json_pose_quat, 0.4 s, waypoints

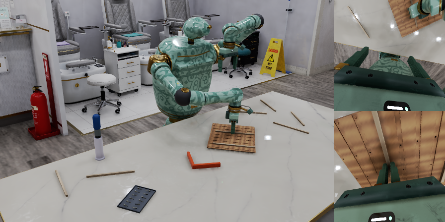R 507 -27 22, 0 0 -100, 64 -77 0, 9. L 338 86 327, 0 0 -100, 0 -100 0, 110. Base. Camera 1597 -1322 816, -74 56 -38, 61 79 0
{"right": {"position": [0.507, -0.027, 0.022], "rotation": [0.002, 0.941, 0.339, -0.001], "gripper": 0.009}, "left": {"position": [0.338, 0.086, 0.327], "rotation": [0.000, 1.000, 0.000, -0.002], "gripper": 0.110}, "base": [0.000, 0.000, 0.000]}

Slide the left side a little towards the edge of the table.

{"right": {"position": [0.490, -0.027, 0.022], "rotation": [0.003, 0.941, 0.339, 0.000], "gripper": 0.000}}
